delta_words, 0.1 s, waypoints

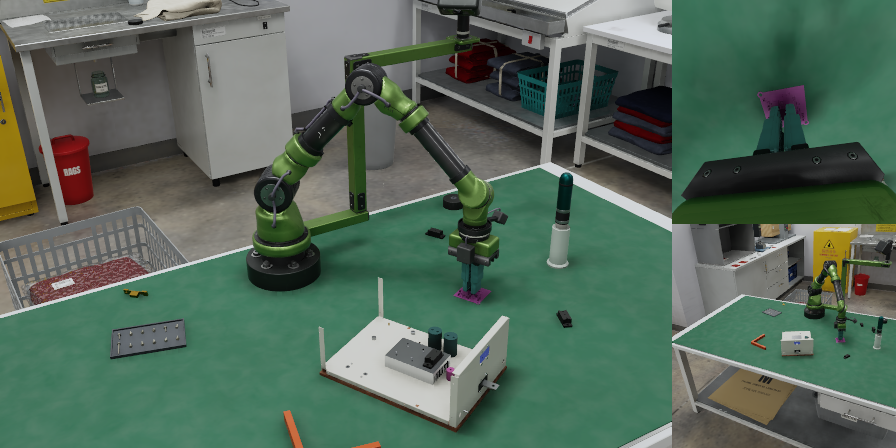R 256 883 1398, 0 100 1, 80 0 -60, 7. Camera 905, -2 46 89, 100 4 0

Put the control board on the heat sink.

R tipnear 1 close 2
